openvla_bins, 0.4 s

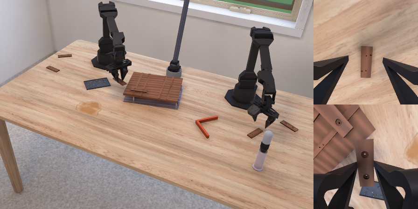R -212 -142 1841, -5 80 59, -75 36 -55, 29. L 532 97 1653, -2 80 61, 59 50 -63, 66. Camera 1085, 4 -81 -59

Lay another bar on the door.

189 106 160 131 73 88 75 128 128 128 128 128 128 255
